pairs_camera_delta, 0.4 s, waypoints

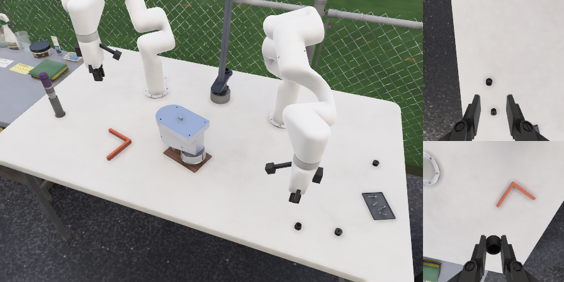R -445 -267 1272, 0 71 71, -4 71 -71, 22. L 267 160 1022, -1 70 71, 29 -68 67, 40. Camera 1010, 0 -71 -71

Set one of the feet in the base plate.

R: position x=+120 y=+61 z=-61 rotation rx=-0.2 ry=-3.6 rz=-3.8 grip=-21 | L: position x=+124 y=+67 z=+10 rotation rx=-0.1 ry=-3.8 rz=-4.1
